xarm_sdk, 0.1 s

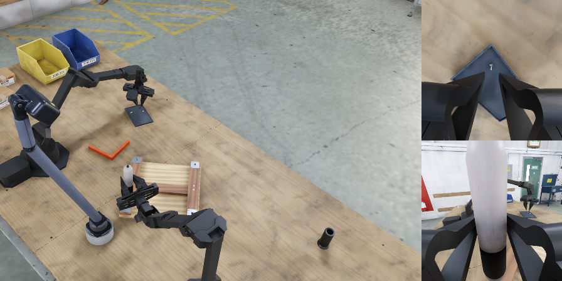R 135 -4 217, 24 97 4, 97 -24 0, 32. L 588 450 38, 0 0 -100, 48 -88 0, 20. Camera -453 -778 1339, 59 43 -69, 66 -74 10
right.set_servo_cartesian([135.0, -4.2, 216.8, -7.3, -87.8, -96.8])
right.set_gripper_position(410)
left.set_servo_cartesian([588.1, 449.9, 38.0, 180.0, 0.1, 28.5])
left.set_gripper_position(264)

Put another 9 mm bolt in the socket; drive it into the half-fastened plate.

right.set_servo_cartesian([134.1, -5.3, 212.6, -7.9, -87.9, -96.3])
right.set_gripper_position(276)
left.set_servo_cartesian([588.5, 449.8, 37.9, 179.9, 0.1, 28.5])
